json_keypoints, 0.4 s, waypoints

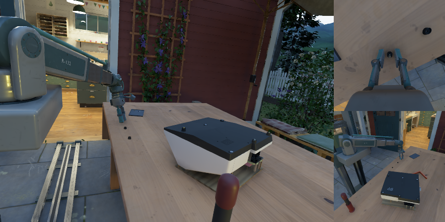R 419 543 781, 22 -13 -97, -49 -87 0, 26. Base. Camera 261 -583 1163, 35 90 -26, 94 -33 10
{"arm": {"points": [392.4, 558.2, 897.1, 430.3, 563.0, 781.0, 407.5, 522.6, 781.1]}, "base": [0.0, 0.0, 0.000]}

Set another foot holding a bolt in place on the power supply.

{"arm": {"points": [378.5, 565.1, 892.6, 428.5, 563.7, 781.1, 405.7, 523.3, 781.1]}, "base": [0.0, 0.4, 0.000]}
